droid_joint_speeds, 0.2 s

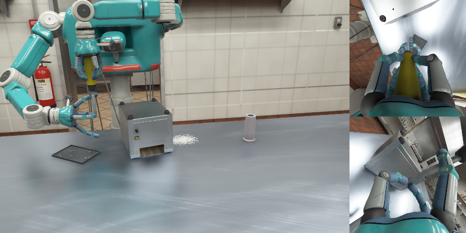R joints 31 34 -45 75 141 -55 -25, 448 -69 895, 1 100 -5, 98 0 20, 4, tips 0 -9 111, 76 0 122, 0 9 111, -75 0 122. L joints 99 11 -75 66 -83 90 111, 448 -71 1041, -1 0 -100, 80 60 -1, 25, tips 0 19 122, 19 0 123, 0 -20 122, -19 0 123. Torso joints 489. Base. Camera 1456 86 1229, -93 13 -33, 14 99 -2

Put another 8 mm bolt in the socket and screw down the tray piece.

[0.00, 0.00, 0.01, -0.02, 0.00, -0.02, -0.01, 0.96, 0.000, -0.005, 0.000, 0.035, 0.000, -0.015, 0.000, 0.000, 0.000, -0.035, 0.000, -0.016, 0.00, 0.01, 0.00, 0.02, 0.00, 0.00, 0.01, 0.92, 0.000, 0.000, 0.000, 0.000, 0.000, 0.000, 0.000, 0.000, -0.005, 0.000, 0.000, -0.005, 0.000, 0.000, 0.000, 0.00]
